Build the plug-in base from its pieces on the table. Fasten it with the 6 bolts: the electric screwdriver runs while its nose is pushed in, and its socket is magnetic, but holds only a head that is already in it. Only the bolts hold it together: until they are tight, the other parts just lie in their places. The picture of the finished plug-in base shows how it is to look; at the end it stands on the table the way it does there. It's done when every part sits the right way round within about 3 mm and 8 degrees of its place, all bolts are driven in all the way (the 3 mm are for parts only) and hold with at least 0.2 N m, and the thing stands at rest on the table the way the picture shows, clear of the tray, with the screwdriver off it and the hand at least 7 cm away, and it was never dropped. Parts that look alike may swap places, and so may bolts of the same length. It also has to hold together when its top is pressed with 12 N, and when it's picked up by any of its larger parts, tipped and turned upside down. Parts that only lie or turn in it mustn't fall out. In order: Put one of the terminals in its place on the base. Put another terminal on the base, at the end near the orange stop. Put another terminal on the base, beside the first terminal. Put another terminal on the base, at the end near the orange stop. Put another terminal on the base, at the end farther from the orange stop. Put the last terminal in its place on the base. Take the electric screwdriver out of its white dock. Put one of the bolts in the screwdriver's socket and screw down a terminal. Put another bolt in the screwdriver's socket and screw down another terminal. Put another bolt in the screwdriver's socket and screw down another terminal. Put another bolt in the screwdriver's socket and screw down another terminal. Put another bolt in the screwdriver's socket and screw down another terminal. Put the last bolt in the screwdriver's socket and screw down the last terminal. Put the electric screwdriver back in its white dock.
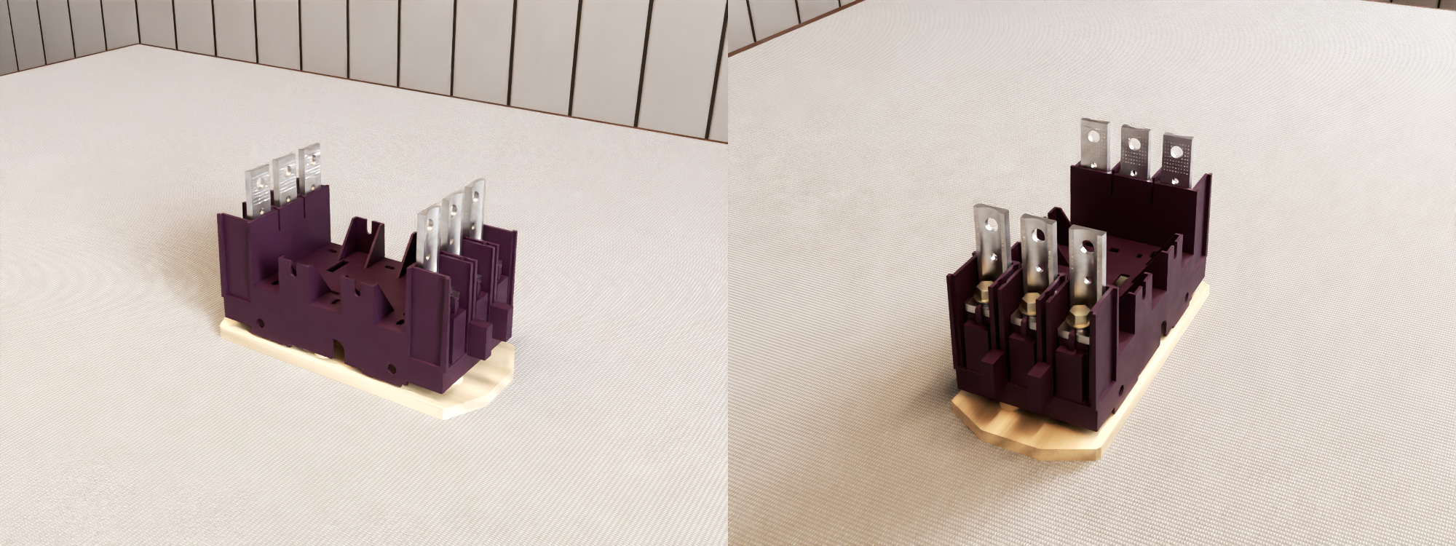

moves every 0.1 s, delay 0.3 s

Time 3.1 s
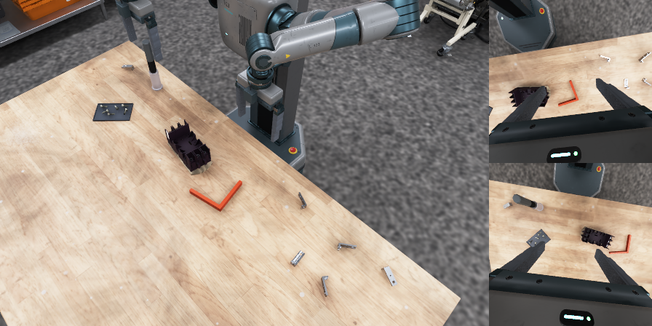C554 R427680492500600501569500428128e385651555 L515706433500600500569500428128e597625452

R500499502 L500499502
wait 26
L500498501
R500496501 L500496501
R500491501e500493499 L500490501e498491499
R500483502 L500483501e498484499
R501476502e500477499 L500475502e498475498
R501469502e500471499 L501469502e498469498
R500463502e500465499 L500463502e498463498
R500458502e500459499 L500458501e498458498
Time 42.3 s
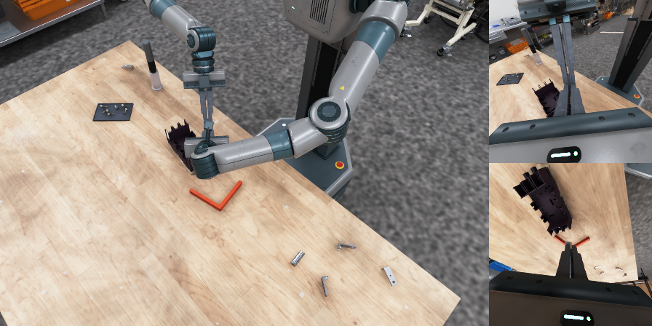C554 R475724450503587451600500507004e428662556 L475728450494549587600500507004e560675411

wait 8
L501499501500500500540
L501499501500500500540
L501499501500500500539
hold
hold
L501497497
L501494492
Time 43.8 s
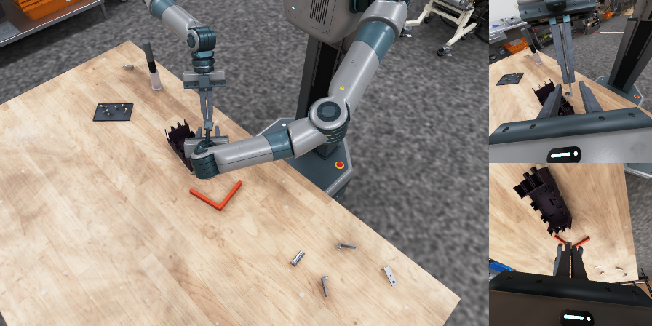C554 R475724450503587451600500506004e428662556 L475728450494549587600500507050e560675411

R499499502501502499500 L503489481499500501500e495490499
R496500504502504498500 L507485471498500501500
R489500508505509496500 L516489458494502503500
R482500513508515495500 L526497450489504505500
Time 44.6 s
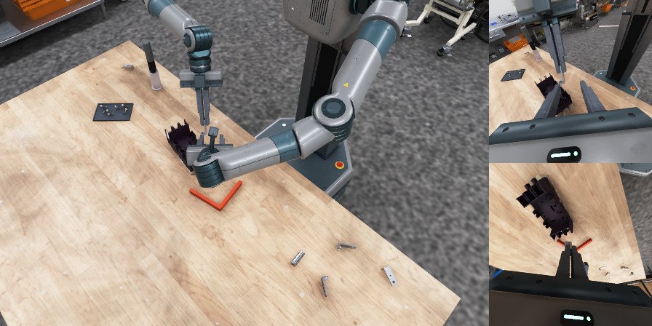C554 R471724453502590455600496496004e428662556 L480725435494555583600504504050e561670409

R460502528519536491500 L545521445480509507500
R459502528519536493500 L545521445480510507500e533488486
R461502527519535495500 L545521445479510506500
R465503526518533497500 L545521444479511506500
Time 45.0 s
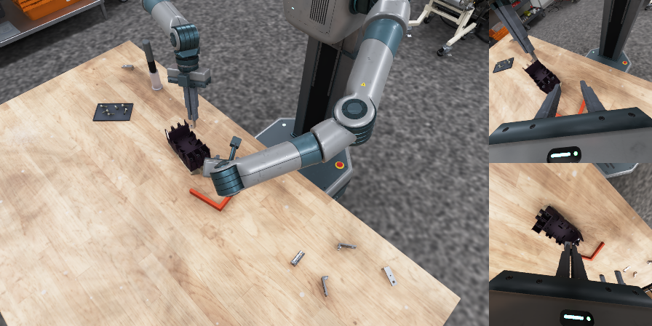C554 R460725461500596473592489462004e427660557 L493730418496571571599512494050e572665402

R472508521515527498500 L544520443479511505500
R480515516511521499500 L544520442480512505500e529492492
R488521510506513499500e503507494 L544520443480512504500
R494524505 L544520443480512504500
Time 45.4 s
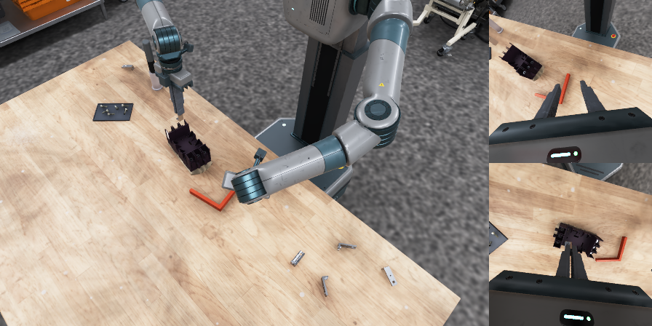C554 R448727469500600492570495429004e427657557 L507737400497584554597517480050e584661398

R497521502 L543518443480512503500
R499517501 L544518444479512502500
R500511501 L544517444479513502500
L543516445480513501500
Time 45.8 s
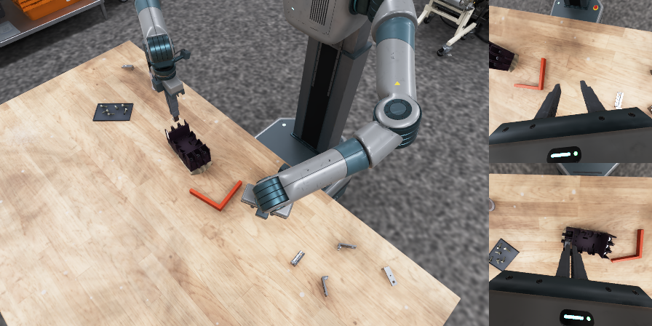C554 R444733472500600500559500419004e427659555 L520744382498594535592516464050e594658395

L541516447481512501500
L536517452483511501500
R500499501 L528521464486508501500
L518525477491505500500
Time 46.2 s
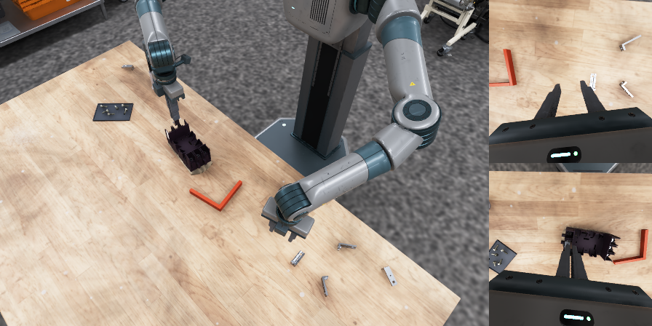C554 R444737472500600500559500419004e428661555 L534750364499599515586508450050e605657394

L510525489
L504520496e492509501
L501512500
L500505501
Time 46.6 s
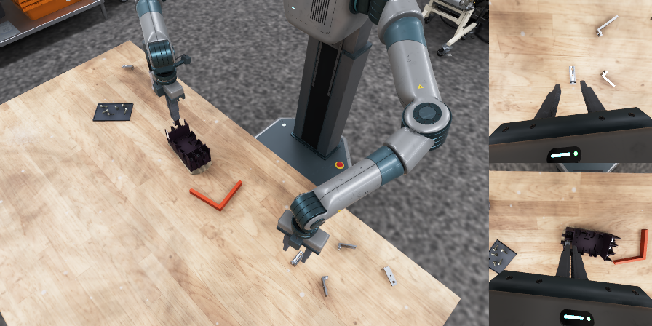C554 R444737472500600500559500419004e428661555 L542757352499600501581501442050e611659394

hold
hold
hold
hold
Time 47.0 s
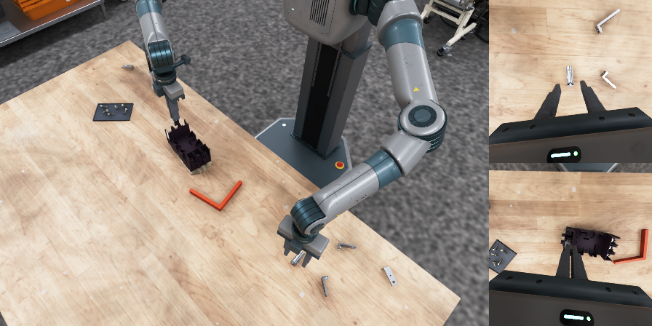C554 R444737471500600500559500419004e428661555 L543761351500600500581500441050e610661394

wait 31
R500501501501500500500
R500502501
R500504501
R500505501500501501500
R499506501
R500506501
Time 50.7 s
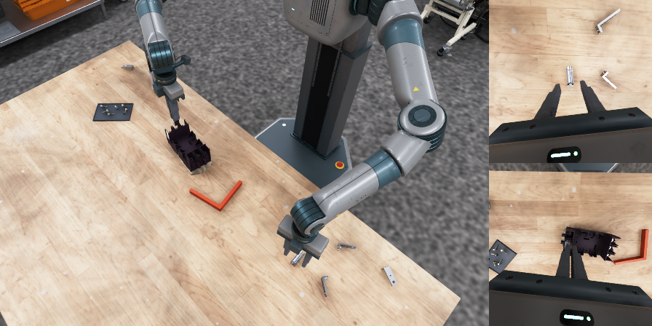C554 R444737471500600500559500419004e428662555 L543761352500600500581500441050e610661394

R500506501
R500506501
R500506501
R501506501
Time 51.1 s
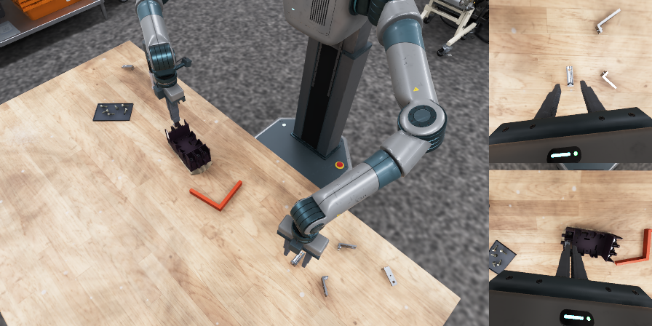C554 R444739471500600501558501419004e428663554 L543761351500600500581500441050e610661394

R501506501
R501506501
R501506501
R501505501
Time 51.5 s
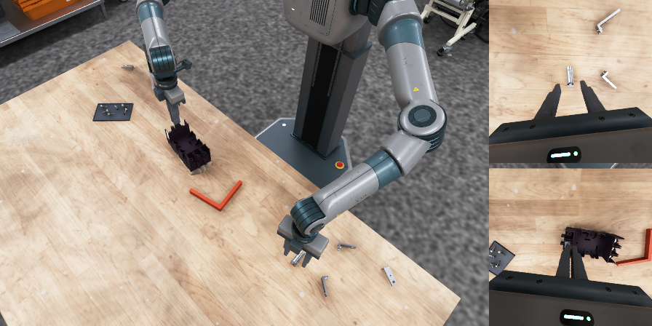C554 R444741471500600500558501419004e428664554 L543761351500600500581500441050e610661394

R501505502
R501504502
hold
R500501501
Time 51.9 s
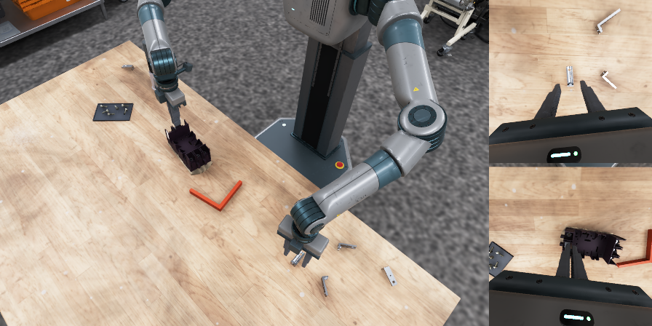C554 R444744471500600500558501419004e429665554 L543761351500600500581500441050e610661394

hold
R500500500
hold
R499500500
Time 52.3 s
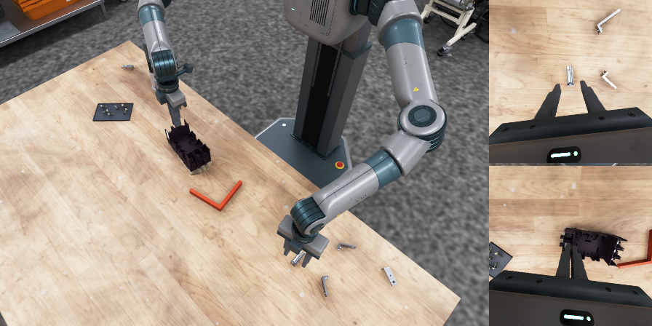C554 R444745471499600500558501419004e429666554 L543761351500600500581500441050e610661394

hold
R500501501
R500502501500500500500
R500504501
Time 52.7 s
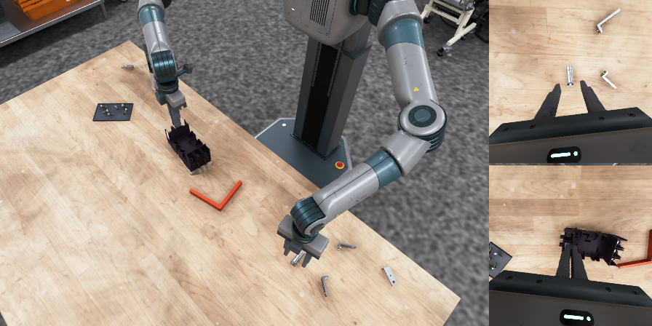C554 R444745471500600501558501419004e429666554 L543761351500600500581500441050e610661394

R500504501
R500504501
R500503501
R500504501
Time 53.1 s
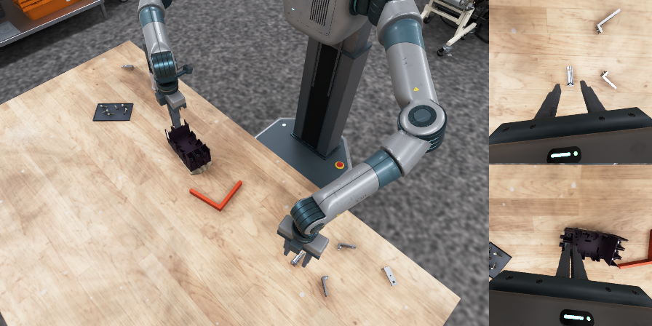C554 R444746471500600501558501419004e429666554 L543761352500600500581500441050e610661394

hold
R500500501
hold
hold
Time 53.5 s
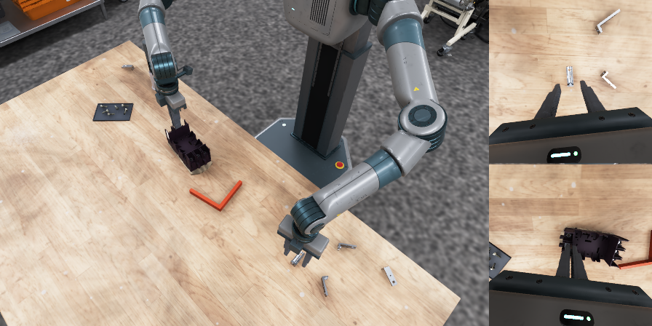C554 R444746471500600501558501419004e429667553 L543761352500600500581500441050e610661394

hold
hold
hold
hold
hold
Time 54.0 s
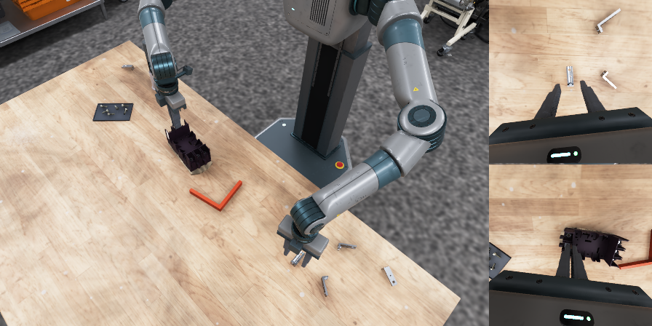C554 R444746471500600501558501419004e429667553 L543761352500600500581500441050e610661394

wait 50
R500500502500500500514
R500500502500500500512 L500501501
L500504502
R500496501 L500510502500501500500
R501493501 L500516502499502500500
R501485501 L500520501
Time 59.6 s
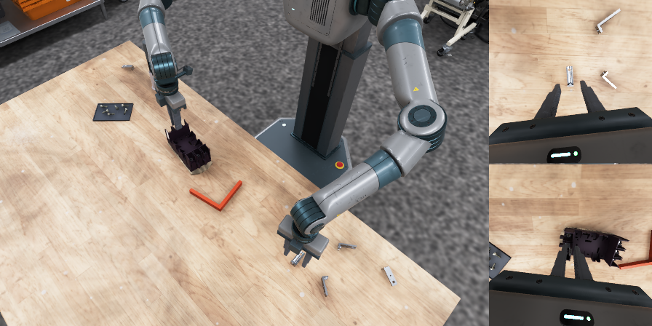C554 R444747471500600501558501419016e429667553 L543761351500600500581500441050e610661394

R501478501 L499520501
R500473501 L500517501
R500472502 L500513501
R500477502
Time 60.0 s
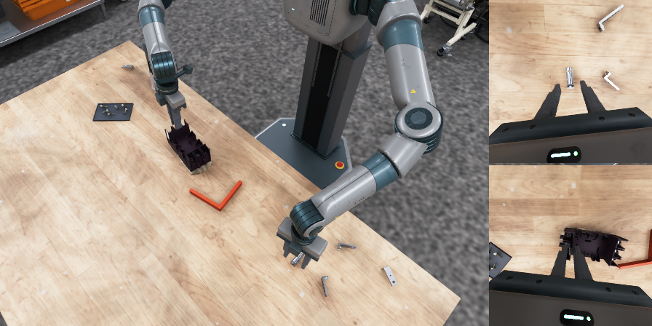C554 R444745471500600501558501419016e429666553 L543766352500600500580500440050e609664394

R500482502
R499489502 L500500502
hold
R500497501
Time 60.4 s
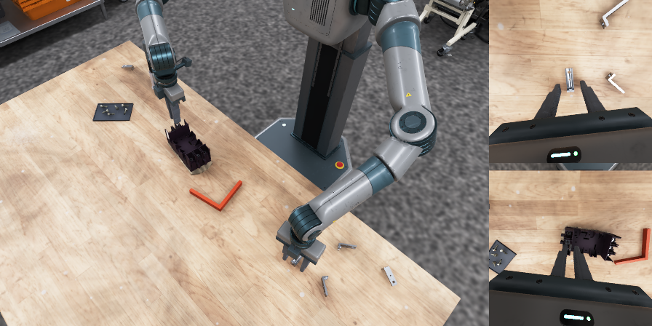C554 R444737471500600501558501419016e428662554 L542771351500600500580500440050e607667395

hold
L501499501500500500460
L501499501500500500460
L500499501500500500461
